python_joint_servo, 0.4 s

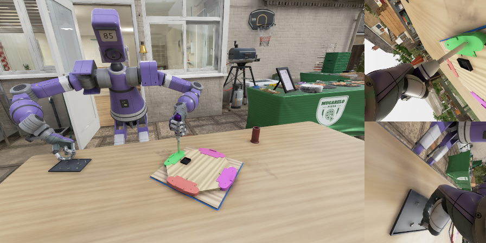R joints 87 75 -79 110 111 -48 -139, 452 -232 24, 63 29 -72, -68 66 -33, 0, tips 17 40 107, 19 51 108, 7 44 67, -10 42 59. L joints 29 72 -20 122 -36 -24 11, 562 323 162, 91 40 -7, -40 91 4, 0, tips 36 -63 102, 20 -36 71, 6 -35 70, -9 -32 64. Torso joints 356. Base. Camera 1214 188 464, -92 17 -36, 19 98 -3
right.servo_j([1.523, 1.313, -1.376, 1.919, 1.944, -0.842, -2.420])
right.gripper.move(0.000)
right.move_thumb(0.017, 0.040, 0.107)
right.move_index(0.019, 0.051, 0.108)
right.move_middle(0.007, 0.044, 0.067)
right.move_ring(-0.010, 0.042, 0.059)
left.servo_j([0.509, 1.257, -0.355, 2.128, -0.628, -0.413, 0.200])
left.gripper.move(0.000)
left.move_thumb(0.036, -0.063, 0.102)
left.move_index(0.020, -0.036, 0.071)
left.move_middle(0.006, -0.035, 0.070)
left.move_ring(-0.009, -0.032, 0.064)
torso.move(0.356)
base.move(0.000, 0.000, 0.000)

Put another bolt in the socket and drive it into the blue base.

right.servo_j([1.523, 1.313, -1.376, 1.919, 1.942, -0.842, -2.418])
right.move_thumb(0.018, 0.044, 0.105)
right.move_index(0.020, 0.048, 0.106)
right.move_ring(-0.010, 0.041, 0.059)
left.servo_j([0.504, 1.247, -0.355, 2.116, -0.634, -0.403, 0.202])
left.move_thumb(0.034, -0.065, 0.101)
left.move_index(0.021, -0.044, 0.057)
left.move_middle(0.006, -0.046, 0.058)
left.move_ring(-0.010, -0.044, 0.055)
